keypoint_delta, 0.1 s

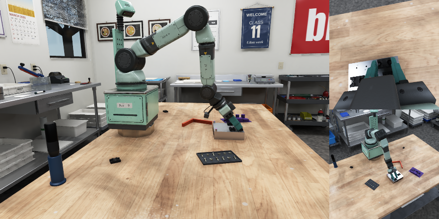R 348 312 1006, 64 76 -10, -16 0 -99, 37. Camera 372, 0 22 98, 100 2 0

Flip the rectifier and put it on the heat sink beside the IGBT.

R500503501498500490501500510
